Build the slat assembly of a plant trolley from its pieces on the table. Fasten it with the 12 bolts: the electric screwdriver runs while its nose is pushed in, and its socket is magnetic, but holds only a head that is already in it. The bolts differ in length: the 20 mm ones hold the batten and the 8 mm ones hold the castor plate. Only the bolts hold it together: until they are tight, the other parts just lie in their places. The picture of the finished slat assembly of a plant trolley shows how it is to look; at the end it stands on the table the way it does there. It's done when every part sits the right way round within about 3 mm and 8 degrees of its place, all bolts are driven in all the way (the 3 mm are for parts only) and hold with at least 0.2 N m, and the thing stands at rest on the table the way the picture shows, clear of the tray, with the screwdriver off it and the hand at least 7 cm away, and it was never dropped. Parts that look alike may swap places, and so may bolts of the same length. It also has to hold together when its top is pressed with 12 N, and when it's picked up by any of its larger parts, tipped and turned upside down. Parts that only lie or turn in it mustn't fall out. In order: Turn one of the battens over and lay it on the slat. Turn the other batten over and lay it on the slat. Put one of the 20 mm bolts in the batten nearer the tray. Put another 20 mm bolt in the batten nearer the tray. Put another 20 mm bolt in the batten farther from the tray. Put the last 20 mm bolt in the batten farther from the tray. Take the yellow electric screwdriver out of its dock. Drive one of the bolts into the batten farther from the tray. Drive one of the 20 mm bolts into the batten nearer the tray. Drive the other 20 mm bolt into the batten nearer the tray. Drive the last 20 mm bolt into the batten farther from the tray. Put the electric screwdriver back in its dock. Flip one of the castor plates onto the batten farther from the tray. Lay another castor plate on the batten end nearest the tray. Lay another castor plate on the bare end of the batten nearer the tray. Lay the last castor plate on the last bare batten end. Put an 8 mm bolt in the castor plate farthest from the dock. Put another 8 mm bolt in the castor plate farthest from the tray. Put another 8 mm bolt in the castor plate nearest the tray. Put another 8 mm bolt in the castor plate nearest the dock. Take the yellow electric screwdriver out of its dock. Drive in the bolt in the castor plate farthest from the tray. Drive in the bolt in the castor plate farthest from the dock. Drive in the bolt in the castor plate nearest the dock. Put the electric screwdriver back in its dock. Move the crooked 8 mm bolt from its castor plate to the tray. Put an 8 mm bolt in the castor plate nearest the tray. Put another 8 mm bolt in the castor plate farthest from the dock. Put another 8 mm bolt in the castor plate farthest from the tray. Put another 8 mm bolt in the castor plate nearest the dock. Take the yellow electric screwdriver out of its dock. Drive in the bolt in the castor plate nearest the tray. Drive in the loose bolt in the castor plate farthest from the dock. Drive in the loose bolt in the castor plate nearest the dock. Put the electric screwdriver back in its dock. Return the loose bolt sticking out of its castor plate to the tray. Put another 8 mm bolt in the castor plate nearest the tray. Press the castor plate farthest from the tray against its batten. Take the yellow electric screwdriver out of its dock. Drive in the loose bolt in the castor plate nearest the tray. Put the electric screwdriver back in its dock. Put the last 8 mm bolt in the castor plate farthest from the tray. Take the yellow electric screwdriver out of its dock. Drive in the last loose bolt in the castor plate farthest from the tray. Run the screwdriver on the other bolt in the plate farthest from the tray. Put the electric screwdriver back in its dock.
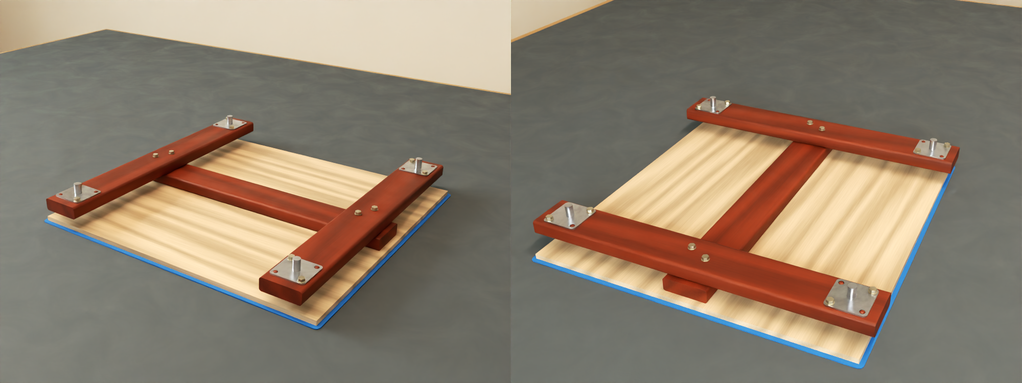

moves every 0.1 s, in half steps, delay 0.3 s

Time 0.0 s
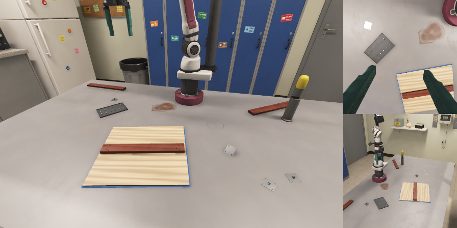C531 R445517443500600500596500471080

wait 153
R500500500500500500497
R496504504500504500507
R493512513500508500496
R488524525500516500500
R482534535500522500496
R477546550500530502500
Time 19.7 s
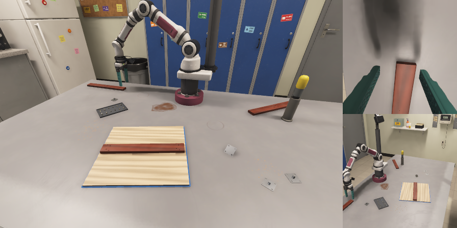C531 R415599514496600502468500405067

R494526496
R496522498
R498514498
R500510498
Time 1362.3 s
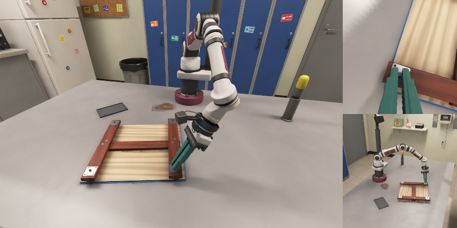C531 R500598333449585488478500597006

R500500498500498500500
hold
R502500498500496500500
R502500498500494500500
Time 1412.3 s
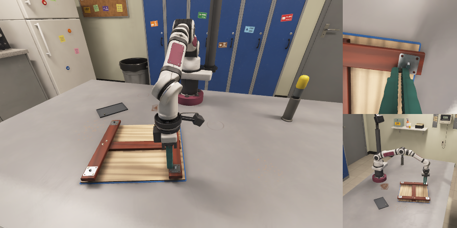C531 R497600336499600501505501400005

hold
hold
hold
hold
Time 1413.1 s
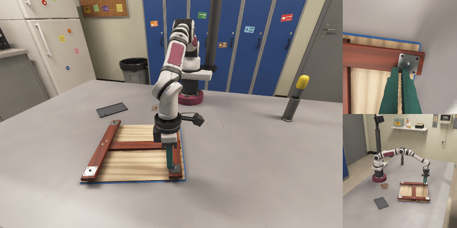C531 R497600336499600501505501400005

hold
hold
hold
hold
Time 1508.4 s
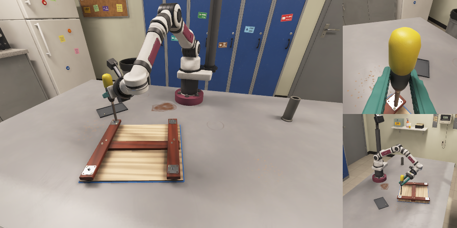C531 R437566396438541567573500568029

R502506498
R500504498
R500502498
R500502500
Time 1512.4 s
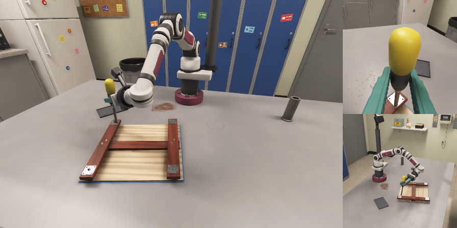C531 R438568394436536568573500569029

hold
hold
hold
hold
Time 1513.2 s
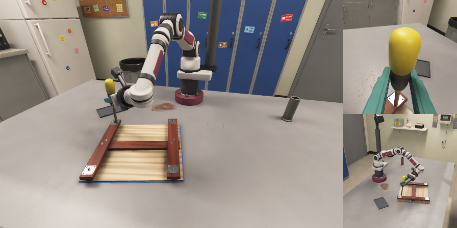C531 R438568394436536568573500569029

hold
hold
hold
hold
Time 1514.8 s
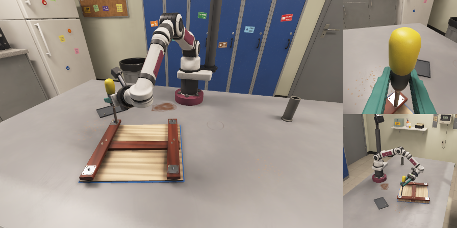C531 R438568394436536568573500569029

R498502502498500498500
R498502502498500496500
hold
R498504502
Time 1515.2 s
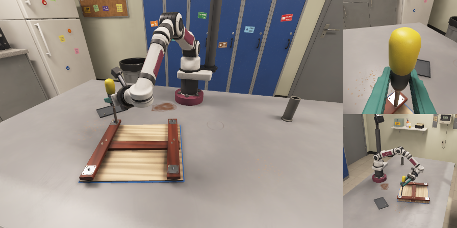C531 R438568394436537568573500569029

hold
R500502502498500498500
R500502504
hold
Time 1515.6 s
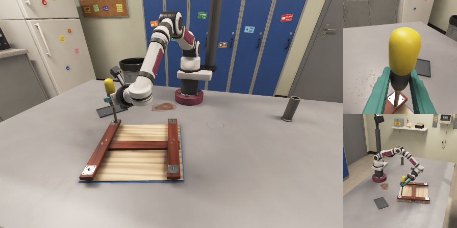C531 R437568394436538567573500569029

R498502502498502498500
hold
R498502502500500498500
hold
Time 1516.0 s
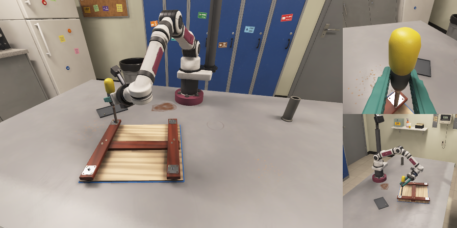C531 R437568395437539567573500569029

R498500502498500498500
hold
R500500502
R500500502
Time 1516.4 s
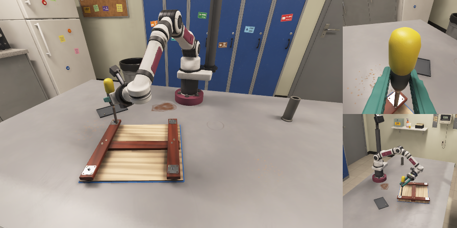C531 R437569395437540567573500569029

R500500502498500498500
hold
hold
hold
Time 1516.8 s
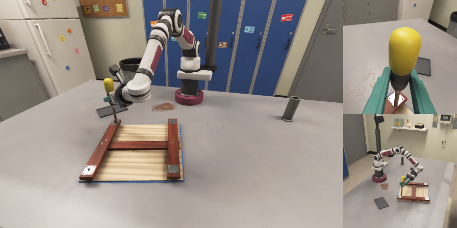C531 R437569395437541566573500569029

R500502500
hold
R500504500
hold
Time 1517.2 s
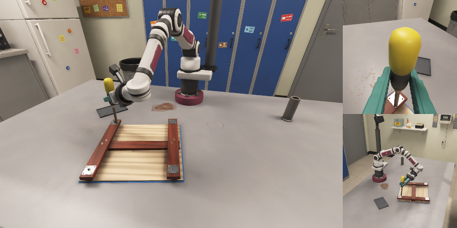C531 R437569395437541566573500569029

R500504500
R500506500
R498504502
R498502504498500498500
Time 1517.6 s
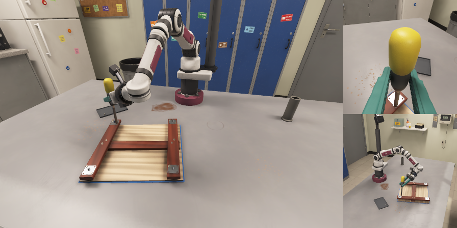C531 R437569395437541566573500569029

R498502504496500496500
R498502504
R496500504498500496500
R494500504496500496500
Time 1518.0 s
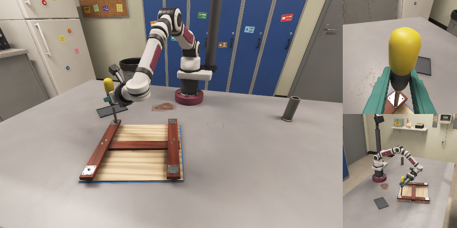C531 R437569396438543565573501569029

R496500504498500496500
R498500502498500498500
hold
hold
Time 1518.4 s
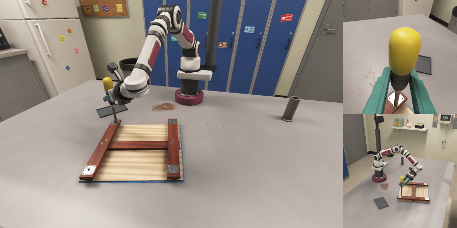C531 R436569397439546564573500569029

hold
hold
hold
hold
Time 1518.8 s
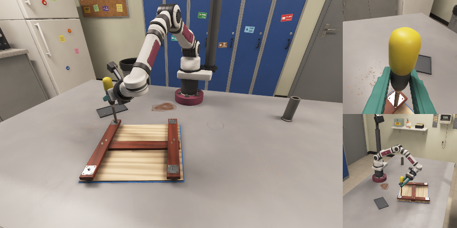C531 R436569397439546564573501569029

hold
hold
hold
hold
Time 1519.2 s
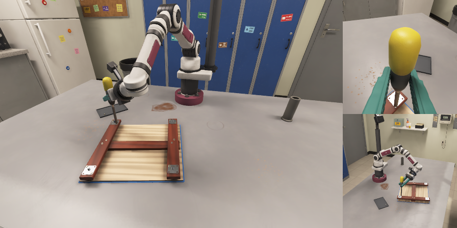C531 R436569397439546564573501569029

hold
hold
hold
hold
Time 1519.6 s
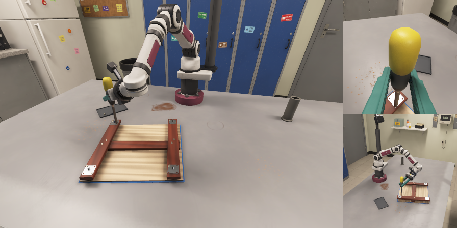C531 R436569397439546564573501569029

hold
hold
hold
hold
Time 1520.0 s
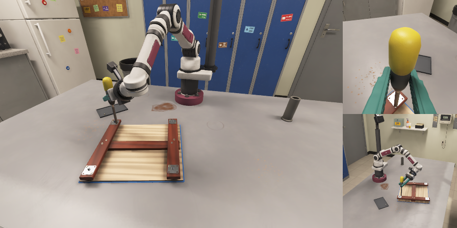C531 R436569397439546564573501569029

hold
hold
hold
hold
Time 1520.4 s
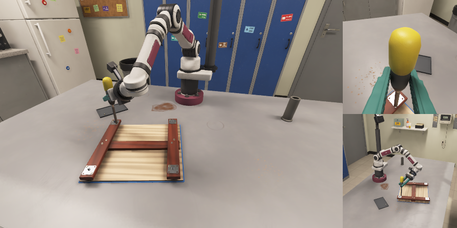C531 R436569397439546564573501569029

hold
hold
hold
hold
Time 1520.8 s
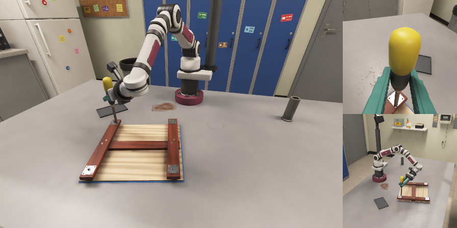C531 R436569397439546564573501569029

hold
hold
hold
hold
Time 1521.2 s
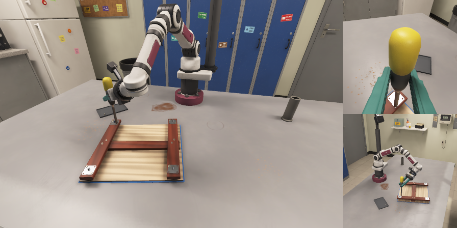C531 R436569397439546564573501569029

hold
hold
hold
hold
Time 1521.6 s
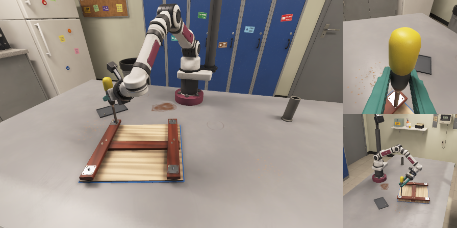C531 R436569397439546564573501569029

hold
hold
hold
hold
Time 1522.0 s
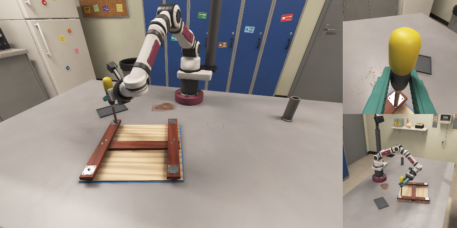C531 R436569397439546564573501569029

hold
hold
hold
hold
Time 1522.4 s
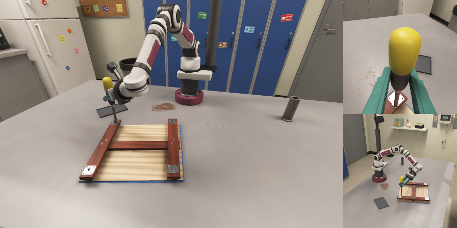C531 R436569397439546564573501569029

hold
hold
hold
hold
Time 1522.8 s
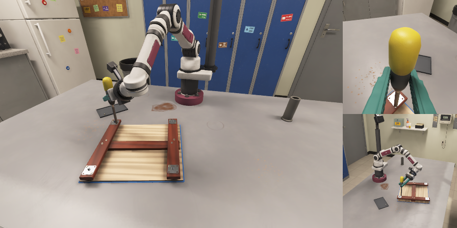C531 R436569397439546564573501569029

hold
hold
hold
hold
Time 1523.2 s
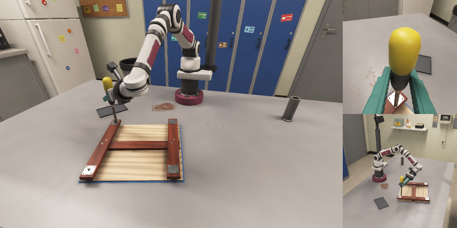C531 R436569397439546564573501569029

hold
hold
hold
hold
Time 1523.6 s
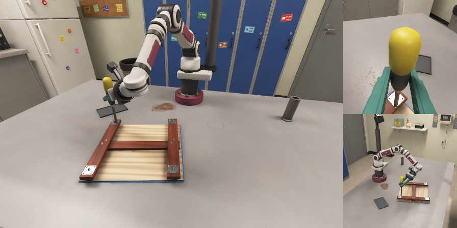C531 R436569397439546564573501569029

hold
hold
R500502502500500498500
R498504502498500498500
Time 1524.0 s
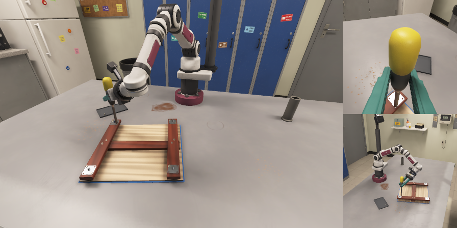C531 R436569397439546564573501569029

R498506504
R500506504498500498500
R500506502
R500506502
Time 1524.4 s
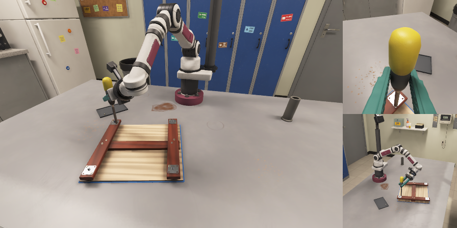C531 R436569397439547564573501569029

R500506502
R500506502500500498500
hold
R500506500
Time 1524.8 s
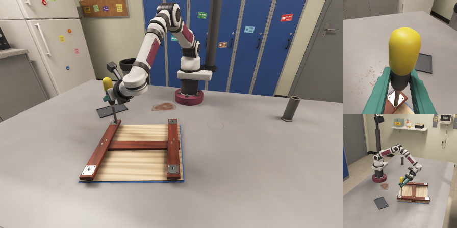C531 R435570397439548563573501569029

hold
hold
hold
R500506502
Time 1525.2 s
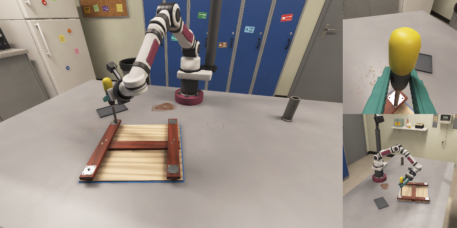C531 R435570397439548563573501569029

hold
hold
hold
hold
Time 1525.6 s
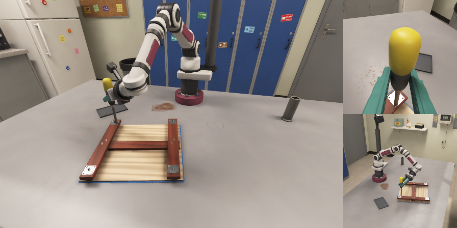C531 R435570397439548563572501569029

hold
hold
R500506500
hold
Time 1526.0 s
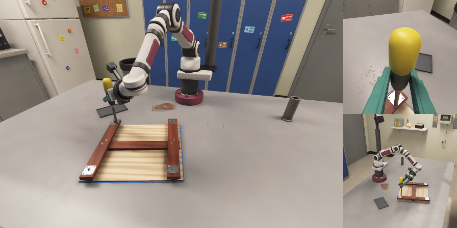C531 R435570397439548563572501569029

hold
hold
hold
R500506500
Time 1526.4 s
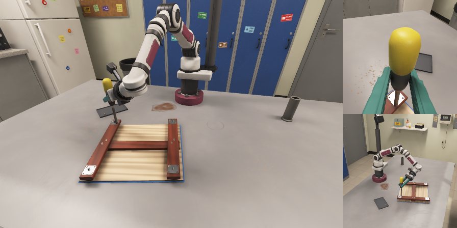C531 R435570397439548563573501569029

hold
hold
hold
hold
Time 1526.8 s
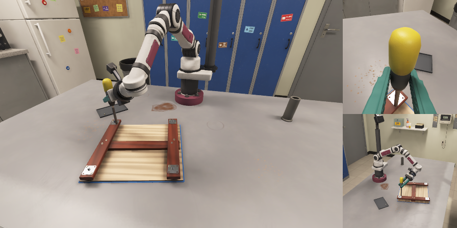C531 R435571397439548563572500569029

hold
hold
hold
hold
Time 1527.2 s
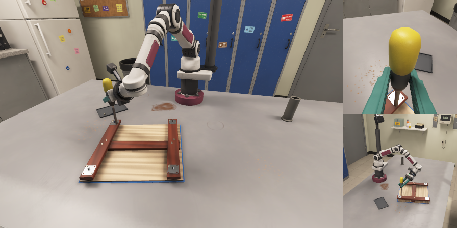C531 R435570397439548563572500569029

hold
hold
hold
hold
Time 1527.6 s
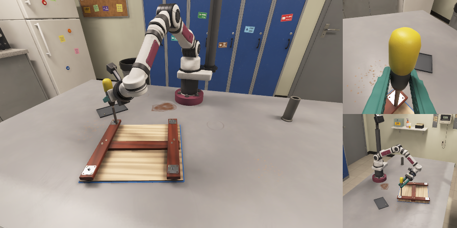C531 R435570397439548563573501569029

hold
hold
hold
hold
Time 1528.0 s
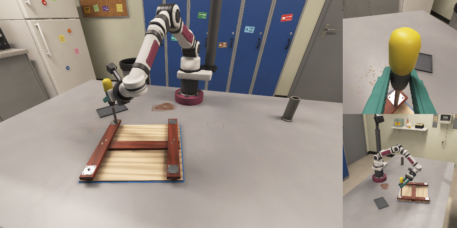C531 R435570397439548563573501569029

hold
hold
hold
hold
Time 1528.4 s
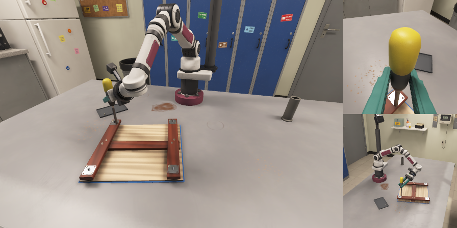C531 R435570397439548563573501569029

hold
hold
hold
hold
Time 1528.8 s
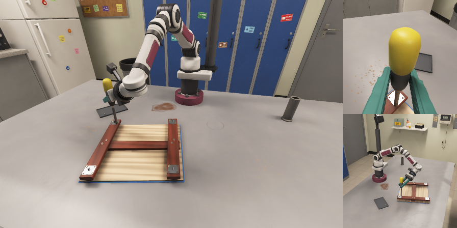C531 R435570397439548563573501569029

hold
hold
hold
hold
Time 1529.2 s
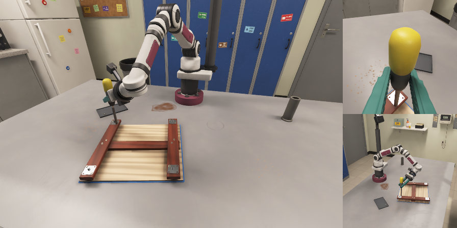C531 R435570397439548563573501569029

hold
hold
hold
hold
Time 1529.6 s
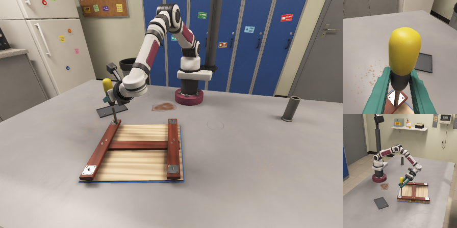C531 R435570397439548563573501569029

hold
hold
hold
hold
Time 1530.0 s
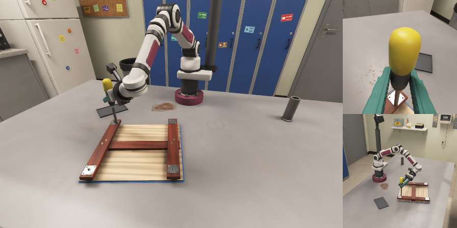C531 R435570397439548563573501569029

hold
hold
hold
hold
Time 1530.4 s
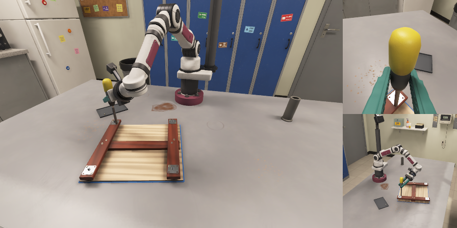C531 R435570397439548563573501569029

hold
hold
hold
hold
